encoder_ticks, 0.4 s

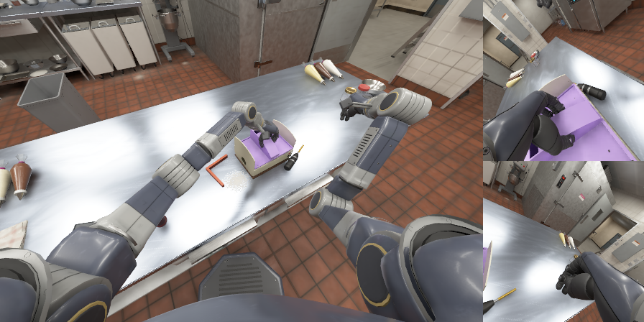R joints 22 43 11 98 8 -89 -16, 564 -422 288, 29 -7 -95, 92 -24 30, 0, tips 15 67 112, 20 41 120, 5 40 118, -10 43 56, -21 42 51. L joints -16 66 -43 35 57 -58 -32, 604 -163 126, 3 -1 -100, -40 92 -2, 36, tips 16 -21 124, 21 -71 125, 5 -72 124, -12 -70 121, -28 -69 109. Torso joints 582. Base. Camera 108 -7 674, 59 -4 -80, -7 -100 0
2302,2539,2170,3168,2144,1039,1871,0,15,67,112,20,41,120,5,40,118,-10,43,56,-21,42,51,1865,2794,1554,2447,2694,1384,1681,36,16,-21,124,21,-71,125,5,-72,124,-12,-70,121,-28,-69,109,582,0,0,2048

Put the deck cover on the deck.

2302,2539,2170,3168,2144,1039,1871,0,18,69,110,20,38,118,5,40,118,-11,43,56,-21,42,51,1856,2802,1555,2427,2696,1382,1678,21,15,-46,117,20,-58,122,5,-64,122,-12,-68,121,-28,-67,109,582,0,0,2048
